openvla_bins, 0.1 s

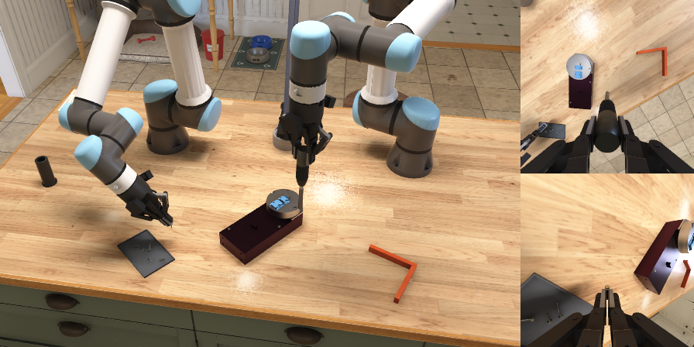R -261 122 1334, 57 64 52, 82 -42 -38, 2. L 100 -49 1119, 1 77 64, 74 42 -52, 30. Camera 1025, -1 -77 -64

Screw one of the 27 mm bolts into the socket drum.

143 121 131 159 149 134 0 115 124 136 128 139 135 0
